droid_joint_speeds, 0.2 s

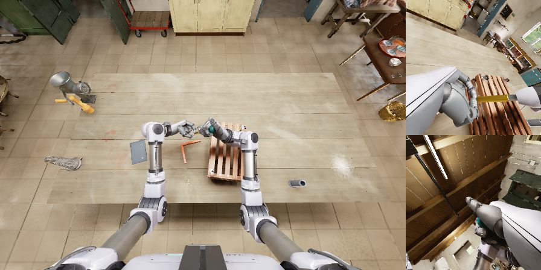R joints 6 -4 98 119 -81 -3, 396 13 390, -56 76 32, 78 37 50, 0, tips 69 94 80, 21 32 67, 5 29 61, -10 28 58, -27 39 70. L joints 12 -5 99 49 -89 29, 480 40 202, -38 -83 -41, -90 23 36, 0, tips 16 -39 108, 21 -51 110, 5 -43 68, -12 -41 60, -27 -38 55. Torso joints 702. Base. Head 0 69. Camera 216 0 869, 36 0 -93, 0 -100 0

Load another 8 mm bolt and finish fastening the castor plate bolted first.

[0.19, 0.02, -0.17, -0.01, -0.40, 0.08, 1.00, 0.000, 0.000, 0.000, 0.000, 0.000, 0.000, 0.000, 0.000, 0.000, 0.000, 0.000, 0.000, 0.000, 0.000, 0.000, 0.26, 0.00, -0.28, 0.02, -0.37, -0.10, 1.00, 0.000, 0.000, 0.000, 0.000, 0.000, 0.000, 0.000, 0.000, 0.000, 0.000, 0.000, 0.000, 0.000, 0.000, 0.000, 0.000, 0.000, 0.000, 0.00, 0.00, 0.00]
